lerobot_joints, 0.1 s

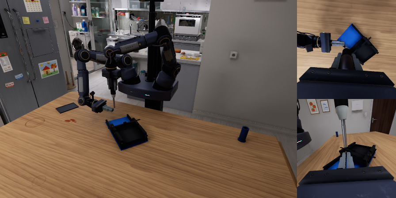R joints 24 66 -1 92 59 75 20, 450 -94 115, 0 100 -9, 100 0 0, 3. L joints -23 48 26 80 -35 74 59, 451 -69 282, 0 0 -100, 1 100 0, 32. Torso joints 552. Base. Camera 1300 501 723, -83 -32 -46, -37 93 3
{"right_j1.pos": 24.2, "right_j2.pos": 66.4, "right_j3.pos": -0.6, "right_j4.pos": 91.8, "right_j5.pos": 58.9, "right_j6.pos": 75.1, "right_j7.pos": 20.2, "right_grip.pos": 2, "left_j1.pos": -22.7, "left_j2.pos": 47.8, "left_j3.pos": 26.3, "left_j4.pos": 79.8, "left_j5.pos": -35.4, "left_j6.pos": 74.4, "left_j7.pos": 58.6, "left_grip.pos": 29, "t1.pos": 552.2, "forward.pos": 0.0, "left.pos": 0.0, "turn_left.pos": 0.0}

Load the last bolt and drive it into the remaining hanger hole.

{"right_j1.pos": 24.2, "right_j2.pos": 66.4, "right_j3.pos": -0.6, "right_j4.pos": 91.8, "right_j5.pos": 58.9, "right_j6.pos": 75.1, "right_j7.pos": 20.2, "right_grip.pos": 5, "left_j1.pos": -22.7, "left_j2.pos": 47.9, "left_j3.pos": 26.4, "left_j4.pos": 79.7, "left_j5.pos": -35.4, "left_j6.pos": 74.3, "left_j7.pos": 58.6, "left_grip.pos": 20, "t1.pos": 552.3, "forward.pos": 0.0, "left.pos": 0.0, "turn_left.pos": 0.0}
